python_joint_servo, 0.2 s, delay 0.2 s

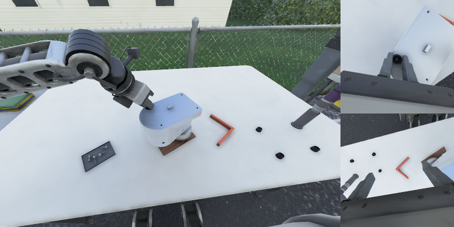R joints 14 119 22 122 -45 102 -140, 257 -311 351, 0 0 -100, 0 100 0, 110. L joints 92 37 -81 121 -104 76 44, 422 33 209, 38 -33 -86, -67 -74 0, 21. Torso joints 343. Base. Head -7 45. Camera 121 -10 459, 70 -8 -71, -12 -99 0
right.servo_j([0.238, 2.074, 0.389, 2.138, -0.792, 1.774, -2.452])
right.gripper.move(0.110)
left.servo_j([1.602, 0.642, -1.413, 2.117, -1.817, 1.327, 0.771])
left.gripper.move(0.021)
torso.move(0.343)
base.move(0.000, 0.000, 0.000)
head.move(-0.118, 0.786)

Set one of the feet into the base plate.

left.servo_j([1.599, 0.644, -1.415, 2.120, -1.820, 1.325, 0.771])
left.gripper.move(0.036)
head.move(-0.116, 0.788)
